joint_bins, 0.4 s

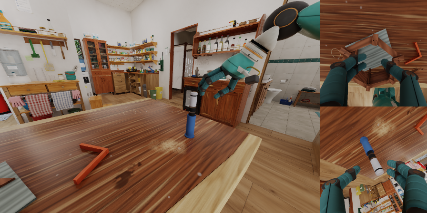R joints 59 65 -40 96 81 -64 -58, 579 -235 231, 45 38 -80, -19 92 33, 61, tips 0 -40 145, 12 39 147, -12 38 147. L joints 50 89 -25 84 92 -105 134, 419 524 292, 0 0 -100, 55 -83 0, 33, tips 0 26 146, 12 -24 147, -12 -24 146. Torso joints 484. Base. Head -5 20. Camera 201 -9 321, 93 -9 -34, -9 -100 0

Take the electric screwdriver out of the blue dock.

118 123 123 127 117 154 51 124 128 128 128 128 128 128 128 128 128 128 128 128 128 128 128 128 67 128 128 128 128 128 128 128 128 128 128 128 128 128 128 128
